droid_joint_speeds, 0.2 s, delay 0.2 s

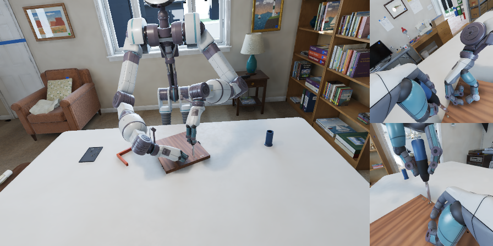R joints 47 13 -46 59 88 -71 -29, 636 82 27, -56 33 -76, 50 86 0, 0, tips 24 44 133, 27 72 136, 9 55 93. L joints 31 34 -32 112 25 -75 31, 650 159 161, 3 -3 -100, -98 17 -3, 21, tips 22 -36 153, 34 -79 154, 9 -76 154. Torso joints 564. Base. Camera 1546 199 760, -87 -7 -49, -4 100 -9

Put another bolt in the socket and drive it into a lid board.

[0.00, 0.00, 0.00, 0.00, 0.00, 0.00, 0.00, 1.00, 0.000, 0.000, 0.000, 0.000, 0.000, 0.000, 0.000, 0.000, 0.000, -0.02, -0.01, -0.01, -0.03, -0.02, 0.04, -0.01, 0.95, 0.000, 0.000, 0.000, 0.000, 0.000, 0.000, 0.000, 0.000, 0.000, 0.000, 0.000, 0.000, 0.00]
